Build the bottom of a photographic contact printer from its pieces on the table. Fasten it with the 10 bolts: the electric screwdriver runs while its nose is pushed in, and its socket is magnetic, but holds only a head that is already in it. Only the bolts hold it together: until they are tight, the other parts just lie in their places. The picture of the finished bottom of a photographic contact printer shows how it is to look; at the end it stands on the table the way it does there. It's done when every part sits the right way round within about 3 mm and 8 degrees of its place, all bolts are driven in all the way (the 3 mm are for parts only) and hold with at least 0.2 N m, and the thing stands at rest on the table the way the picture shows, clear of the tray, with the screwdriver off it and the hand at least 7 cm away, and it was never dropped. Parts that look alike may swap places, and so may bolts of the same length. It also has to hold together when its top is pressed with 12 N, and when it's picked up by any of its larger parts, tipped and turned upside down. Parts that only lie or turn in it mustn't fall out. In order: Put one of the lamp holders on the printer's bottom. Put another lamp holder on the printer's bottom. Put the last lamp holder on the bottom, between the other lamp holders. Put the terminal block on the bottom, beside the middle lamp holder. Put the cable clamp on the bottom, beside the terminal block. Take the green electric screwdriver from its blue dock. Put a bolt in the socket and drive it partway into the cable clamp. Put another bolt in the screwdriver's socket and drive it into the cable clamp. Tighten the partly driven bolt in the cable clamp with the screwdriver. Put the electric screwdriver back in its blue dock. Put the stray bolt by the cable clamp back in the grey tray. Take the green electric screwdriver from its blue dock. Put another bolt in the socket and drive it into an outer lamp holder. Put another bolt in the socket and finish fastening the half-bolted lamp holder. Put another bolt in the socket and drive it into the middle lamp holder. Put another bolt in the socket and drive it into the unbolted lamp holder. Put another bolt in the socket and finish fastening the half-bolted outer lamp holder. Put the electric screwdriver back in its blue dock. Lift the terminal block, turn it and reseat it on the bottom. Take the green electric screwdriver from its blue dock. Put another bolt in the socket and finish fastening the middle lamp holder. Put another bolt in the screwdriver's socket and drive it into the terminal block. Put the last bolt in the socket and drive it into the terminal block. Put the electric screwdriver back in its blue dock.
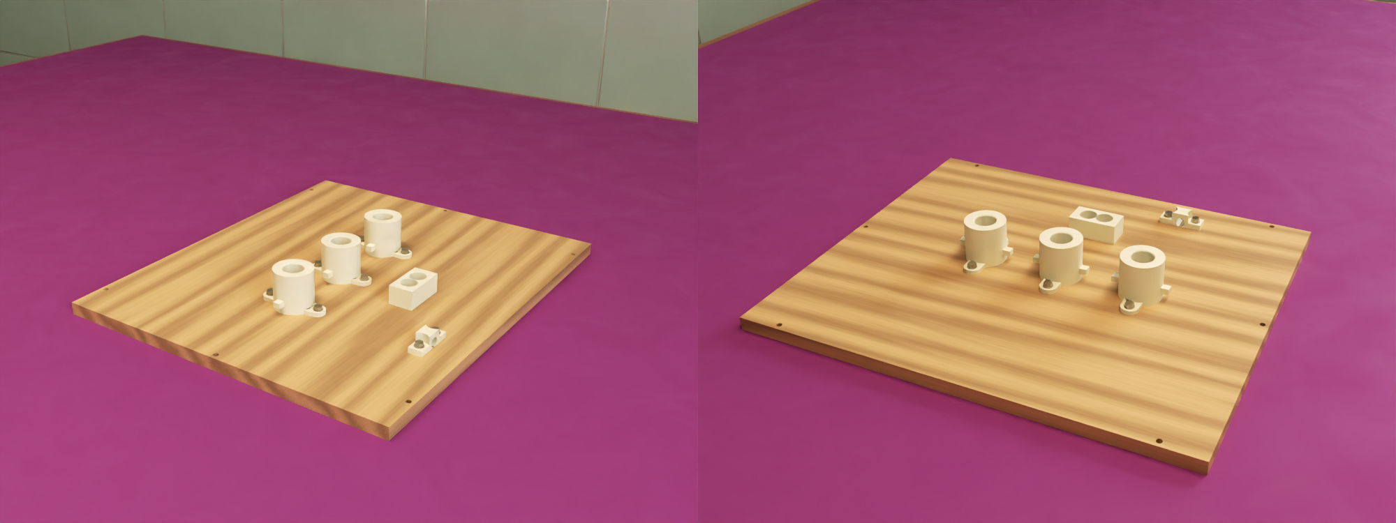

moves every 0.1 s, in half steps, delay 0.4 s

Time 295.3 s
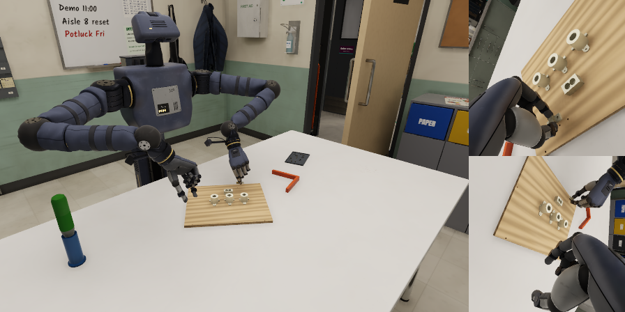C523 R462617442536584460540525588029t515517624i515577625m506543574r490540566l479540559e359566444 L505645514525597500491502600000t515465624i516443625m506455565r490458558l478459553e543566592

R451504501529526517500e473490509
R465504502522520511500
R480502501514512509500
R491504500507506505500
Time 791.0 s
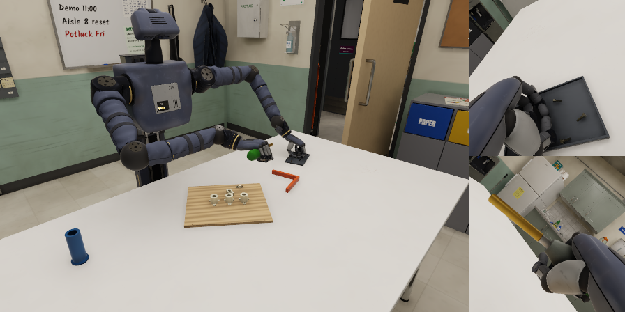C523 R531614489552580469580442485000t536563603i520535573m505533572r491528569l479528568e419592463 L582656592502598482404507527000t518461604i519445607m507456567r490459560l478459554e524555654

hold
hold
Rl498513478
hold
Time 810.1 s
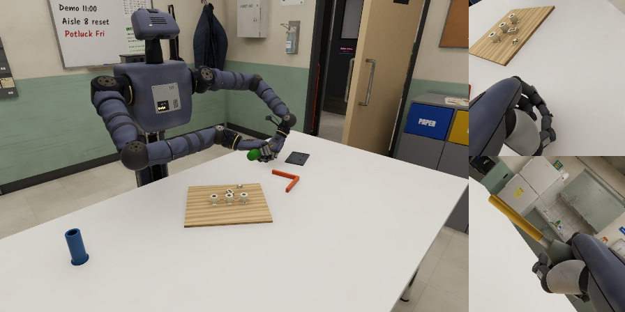C523 R531614489551580469580442485000t536563603i520535572m505533572r491528569l479528568e419592463 L541648578480596519552494585000t518459605i519446607m507456566r490458559l478459553e529566646

L505474450505436506500
L508476446501436506500
Ri502511483 L509476444495436507500i500502499
L509478444490438512500
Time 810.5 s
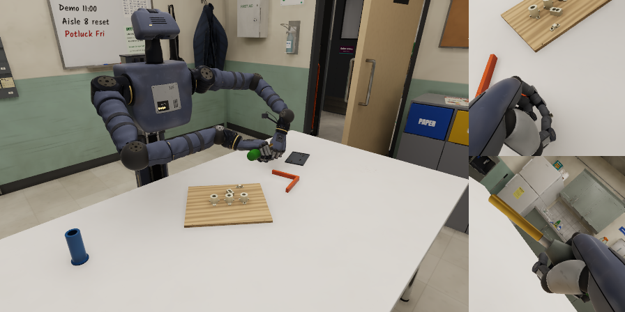C523 R531614489551580469580442485000t536563603i520535572m505533572r491528569l479528568e419592463 L541643568471593522512480597000t518459605i519446607m507456566r490458559l478459553e529564646

L511480443487438514500
L511480443485440515500
L509480448481444516500
L508484455481452515500
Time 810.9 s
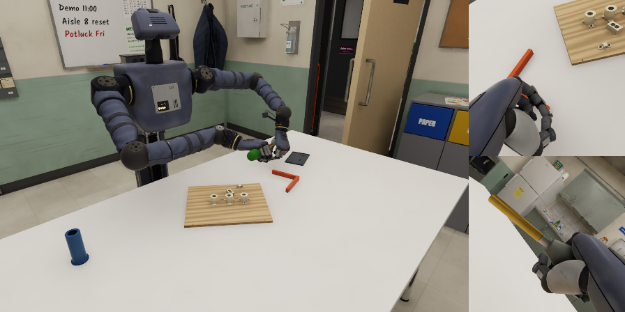C523 R531614489551580469580442485000t536563603i519535573m505533572r491528569l479528568e419592463 L543638556459591507468479592000t518459605i519446607m507456566r490458559l478459553e529564646

L507490465484460513500
L502492474488472508500
L501494484492482506500
L501496493
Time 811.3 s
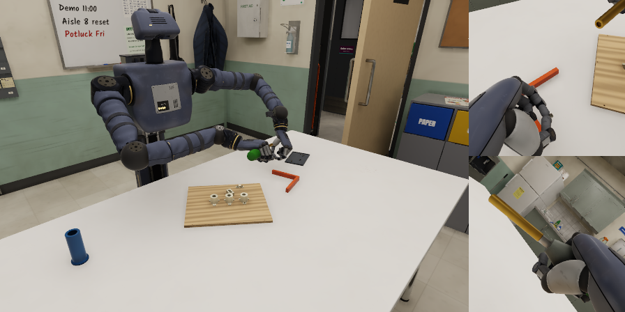C523 R531614489551580469580442485000t536563603i519535573m505533572r491528569l479528568e419592463 L545634543453585478434482573000t518459605i519446607m507456566r490458559l478459553e530565645

hold
L500500500
hold
hold
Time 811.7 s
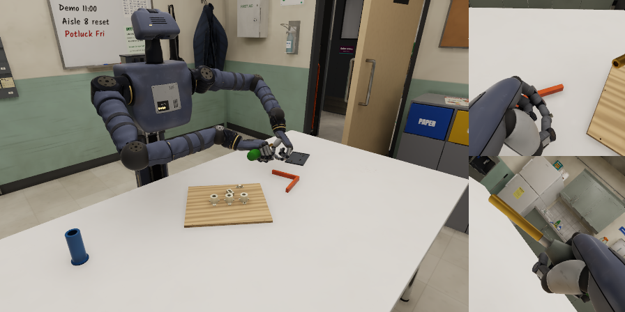C523 R531614489551580469580442485000t536563603i519535573m505533572r491528569l479528568e419592463 L546632536454579460420483558000t518459605i519446607m507456566r490458559l478459553e530566645

hold
Rr498514481 Li500502500
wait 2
Lt500497498
hold
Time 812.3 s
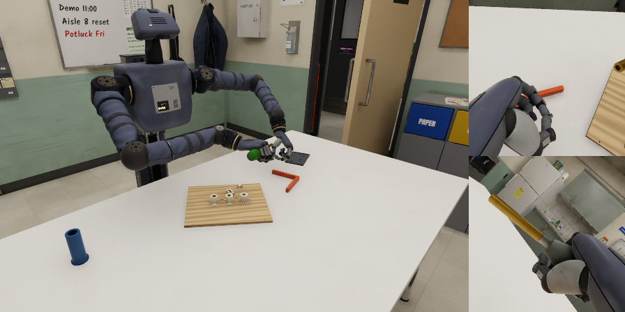C523 R531614489551580469580442485000t536563603i519535573m505533572r491528569l479528568e419592463 L546632536454579459420483557000t518459605i519446607m507456566r490458559l478459553e530566645

Ri503511483
hold
hold
Ri502511483
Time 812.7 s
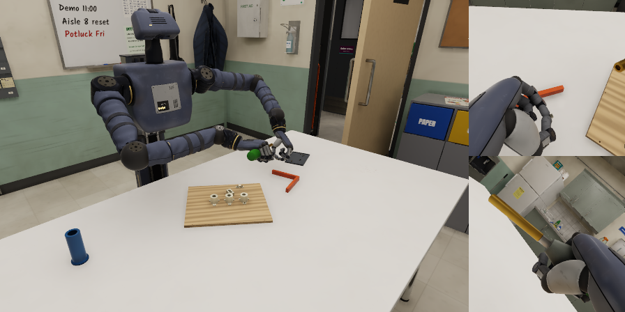C523 R531614489551580469580442485000t536563603i519535573m505533572r491528569l479528568e419592463 L546632536454579459420483557000t518460606i519447608m507456566r490458559l478459553e530566645

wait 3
Rr498514482
hold
R499498503l499513477
R501502506496502502500 L500500500505502504500e505496493
R503508514492502502500 L502500499507506510500
R508516525486504503500 L502500499506506508500
R511524535482506505500
R512526541479508507500r499514482
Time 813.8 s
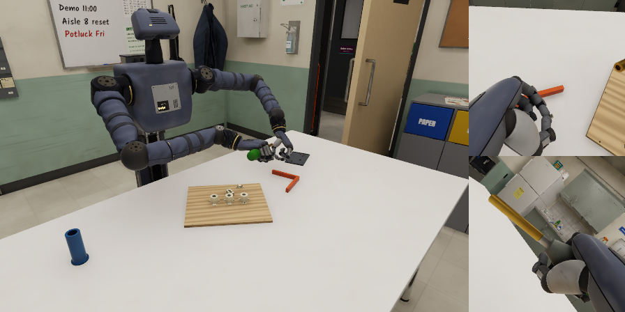C523 R531614489551580469580442485000t536563603i520535572m505533572r491528569l479528568e419592463 L546632536454579459420483557000t518459606i519447608m507456566r490458559l478459553e530566645

R512526541478508505500l499513478e544506542 L498498501
R512522536482506505500
R510514528487504505500
R506506520
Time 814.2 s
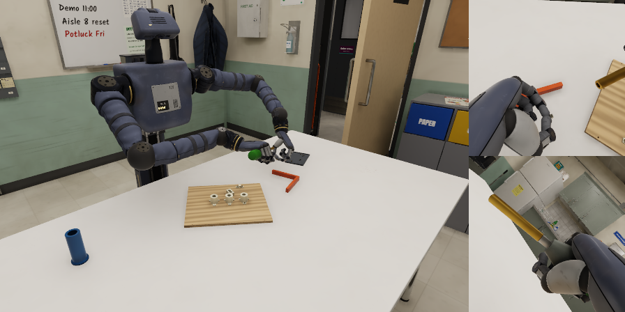C523 R533618494549577460581442488000t536563603i520535572m505533572r491528569l479528567e424594468 L546632536449578464423477559000t518459606i519447608m507456566r490458559l478459553e531566643

R501502511498502501500
R499498503
hold
hold
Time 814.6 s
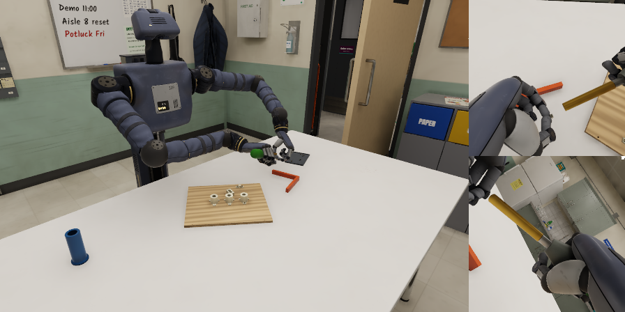C523 R536623501545573448582444492000t536563603i520535572m505533572r492528569l479528568e431596476 L546632536449578464423477559000t518459606i519447608m507456566r490458559l478459553e531567643

hold
hold
hold
hold
hold
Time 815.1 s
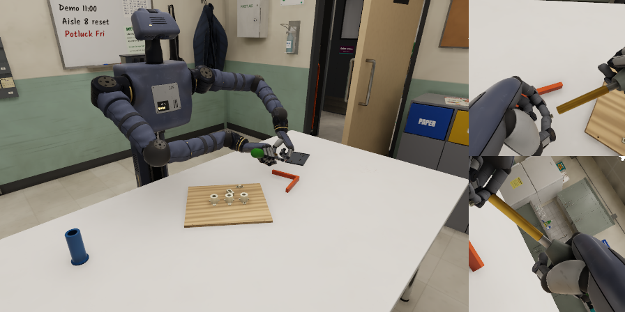C523 R536623502544572447582444492000t536563603i520535572m505533572r492528569l479528568e432596477 L546632536449578464423477559000t518459606i519447608m507456566r490458559l478459553e531567643

Rr498514482 Lt501497498
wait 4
Ri501511483
hold
Rm500509483
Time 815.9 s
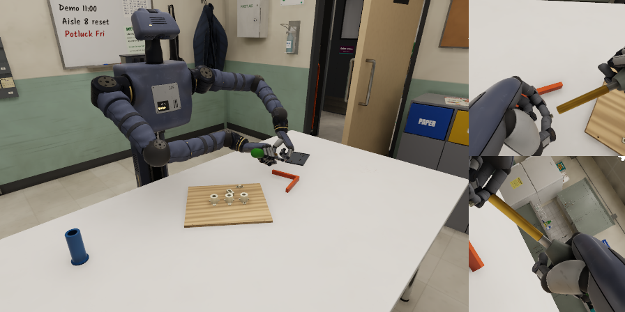C523 R536623502544572447582444492000t536563603i519535572m506533572r491528569l479528567e432596477 L546632536449578464423477559000t518460606i519447608m507456566r490458559l478459553e531567643

hold
Ri502511483
hold
hold
Rm500510484
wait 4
Rl498513478
hold
hold
hold
Ri502511483
hold
Rl499513478
hold
R502504499504498503500
R504516495509496504500
R505530493515494508500
R505540493523490510500
R503538494521492510500
R502526499515494508500
R503512505
R503502505i503511483
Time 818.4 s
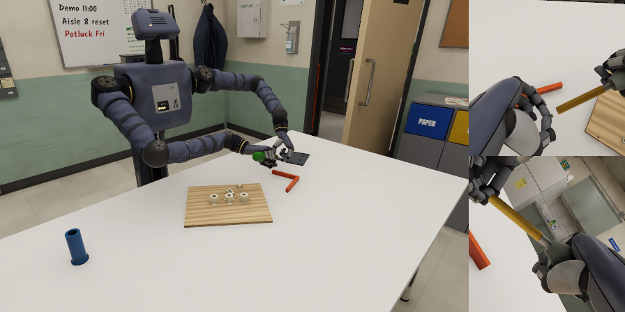C523 R537627501543576452584447491000t536563603i519535572m506533572r491528569l479528567e431597477 L546632536449578464423477559000t518460606i519447608m507456566r490458559l478459553e531567643

R501500506
hold
hold
Ri502511483
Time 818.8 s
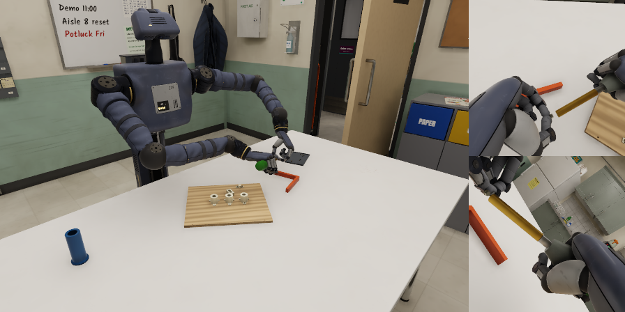C523 R538634501541583463587452489000t536563603i519535572m506533572r491528569l479528567e429598476 L546632536449578464423477559000t518460606i519447608m507456566r490458559l478459553e531567643

hold
hold
Rl499513479
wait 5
Rm500510485
Rr499514481
hold
hold
R501496502
R503496501
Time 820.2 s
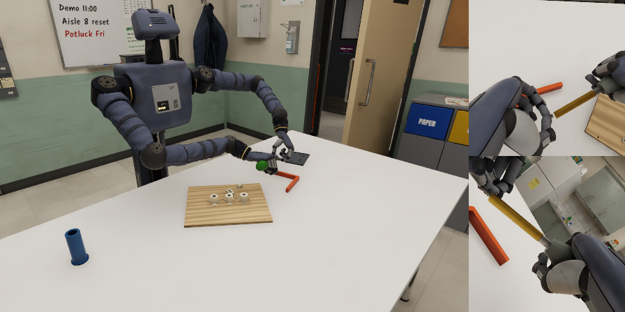C523 R538634502541583463587452489000t536563603i520535572m506533572r492528569l479528568e430598477 L546632536449578464423477559000t518460606i519447608m507456566r490458559l478459553e531567643

R503494501e505490497
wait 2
Rm499510484
Ri501511483r498514482
hold
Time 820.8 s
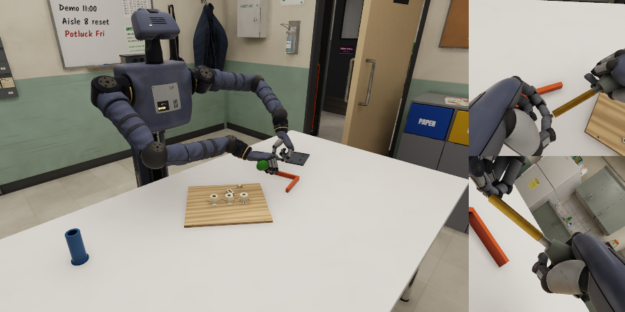C523 R539634502541583463587452489000t536563603i520535572m506533572r492528569l479528568e430598477 L546632536449578464423477559000t518460606i519447608m507456566r490458559l478459553e531567643

hold
hold
Rm500510484
hold
Ri502511483
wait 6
R497498499l498513478
Rm500510484
Ri502511483
hold
hold
hold
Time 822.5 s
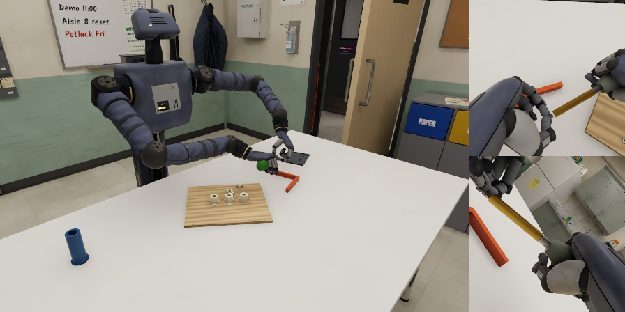C523 R539634502541583463587452489000t536563603i519535573m505533572r491528569l479528568e430597476 L546632536449578464423477559000t518460606i519447608m507456566r490458559l478459553e531567643

hold
Ri503511483
Rl499513478
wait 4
Ri502511483
hold
Rm500510484
hold
hold
R500498504
R503498505
R501498506
R501498506
hold
R499498503
hold
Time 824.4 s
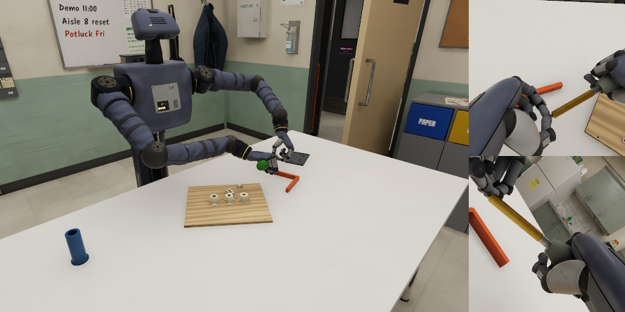C523 R539634502541583463587452489000t536563603i520535572m506533572r491528569l479528568e431598477 L546632536449578464423477559000t518460606i519447608m507456566r490458559l478459553e531567643

Rr499514481 L501500502
L502502508
L505504513
L507506519
